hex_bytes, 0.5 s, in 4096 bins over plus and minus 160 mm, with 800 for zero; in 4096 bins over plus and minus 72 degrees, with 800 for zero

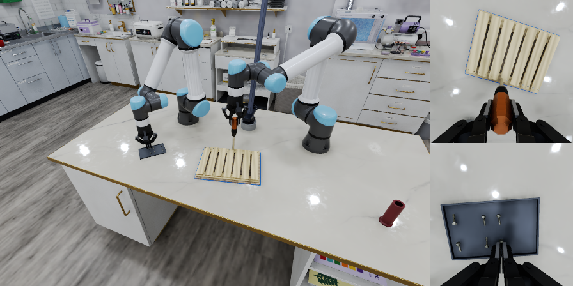R -407 777 1025, 0 100 0, -96 0 -29, 2. L 85 592 971, -1 100 -1, -99 -1 -12, 29. Camera 805, -2 60 80, 100 3 0

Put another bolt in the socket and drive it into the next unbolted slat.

800800800800800800FC4800800800800800800E1F
